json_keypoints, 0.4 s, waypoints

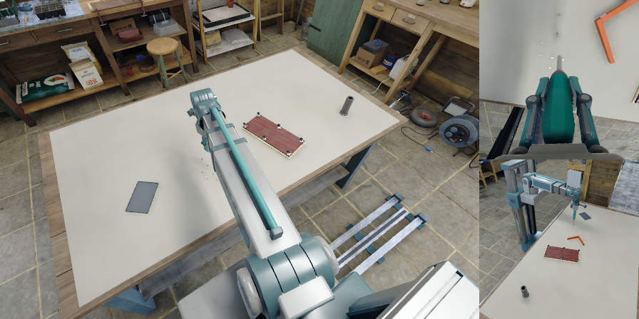R 605 -104 188, 1 -2 -100, 26 -97 2, 28. Base. Camera 18 130 902, 51 -33 -79, -54 -84 0
{"arm": {"points": [603.6, -101.8, 307.5, 598.6, -80.6, 187.1, 610.9, -126.9, 188.0]}, "base": [0.0, 0.0, 0.000]}

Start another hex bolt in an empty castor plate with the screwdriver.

{"arm": {"points": [635.6, -50.2, 275.0, 630.8, -40.4, 155.1, 635.9, -59.7, 155.0]}}
